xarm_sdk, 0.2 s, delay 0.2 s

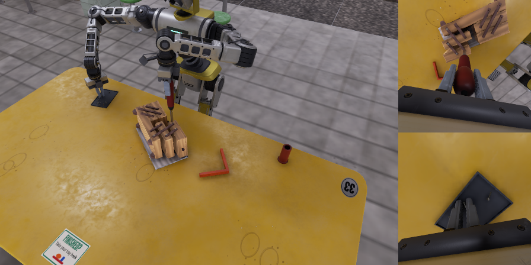R 329 -401 16, 0 0 -100, -90 43 0, 9. L 441 157 336, 1 -1 -100, -94 -34 -1, 34. Base. Camera 1148 668 1008, -60 -32 -73, -47 88 0
right.set_servo_cartesian([329.5, -401.2, 16.3, -180.0, -0.2, -115.2])
right.set_gripper_position(67)
left.set_servo_cartesian([441.2, 157.4, 335.8, -179.6, -1.0, -69.9])
left.set_gripper_position(266)
base.move(0.0, 0.0, 0.0)

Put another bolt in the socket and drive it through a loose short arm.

right.set_servo_cartesian([329.4, -401.1, 15.3, -180.0, -0.2, -115.5])
right.set_gripper_position(52)
left.set_servo_cartesian([440.4, 157.1, 333.0, -179.5, -1.2, -70.0])
left.set_gripper_position(3)
base.move(-0.2, 0.0, 0.0)
